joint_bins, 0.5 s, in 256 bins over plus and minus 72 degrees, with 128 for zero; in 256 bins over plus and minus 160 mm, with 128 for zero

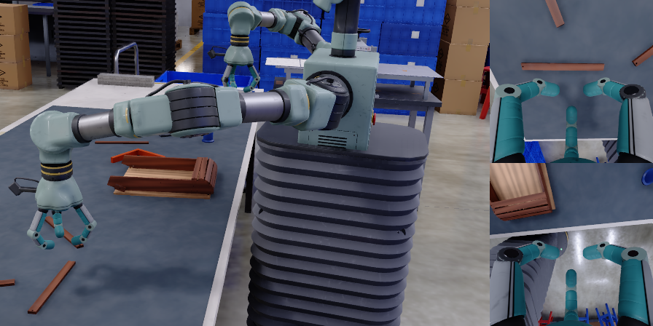R joints 122 61 -102 124 -108 117 -41, 372 -292 269, 1 0 -100, -44 -90 0, 40, tips 0 -28 133, 24 14 132, -25 14 133. L joints 103 59 -123 65 -100 87 -75, 522 536 94, 0 -1 -100, 63 -78 1, 40, tips 0 28 133, 24 -14 133, -24 -14 133. Torso joints 306. Base. Camera -71 1462 652, 21 -92 -33, -97 -24 5

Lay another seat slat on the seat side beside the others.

128 128 128 128 128 128 128 71 128 128 128 128 128 128 128 128 128 108 119 134 108 136 116 122 71 128 128 128 128 128 128 128 128 128 128 128 128 128
